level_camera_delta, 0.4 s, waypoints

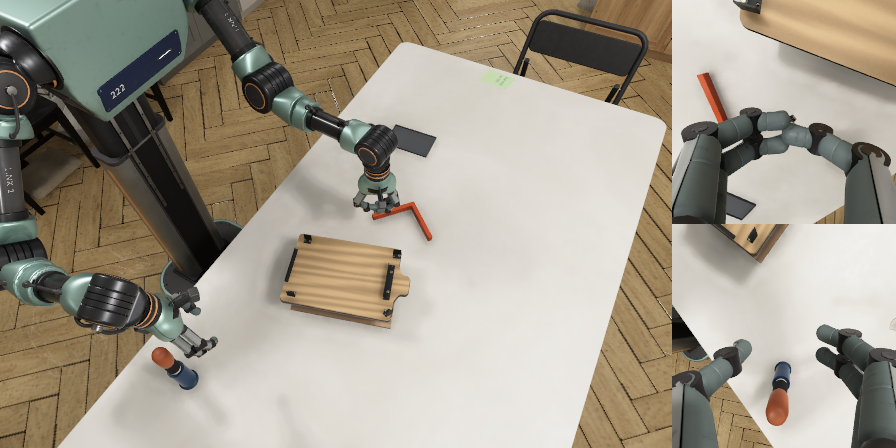R -312 828 318, 29 94 17, 47 2 -88, 60, tips 0 -39 146, 12 37 147, -12 38 147. L 58 933 666, 3 100 0, -100 3 -6, 0, tips 0 7 128, 12 -3 130, -12 -3 130. Base. Camera 1088, -4 83 56, 100 5 0

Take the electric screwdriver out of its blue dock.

R396526468480498533501t500500500i500500500m500500500 L500500500500500500501t500499500i500501499m500501499
